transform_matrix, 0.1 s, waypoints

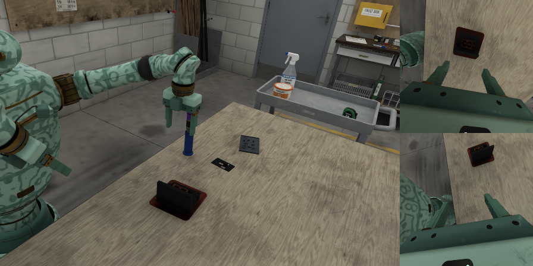R 441 -42 315, 0 58 -81, 100 1 1, 81. L 564 320 310, 0 0 -100, 100 9 0, 76. Base. Camera 1038 -373 784, -43 75 -50, 84 54 9
right matrix: -0.014 1.000 -0.002 0.441 0.812 0.013 0.583 -0.042 0.583 0.006 -0.812 0.315; gripper: 0.081
left matrix: -0.091 0.996 0.002 0.564 0.996 0.091 0.000 0.320 0.000 0.002 -1.000 0.310; gripper: 0.076
base: 0.000 0.000 0.000

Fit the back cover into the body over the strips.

right matrix: -0.014 1.000 -0.003 0.442 0.812 0.013 0.584 -0.042 0.584 0.006 -0.812 0.314
left matrix: -0.091 0.996 0.001 0.564 0.996 0.091 0.001 0.320 0.001 0.001 -1.000 0.310
base: 0.000 0.015 0.000
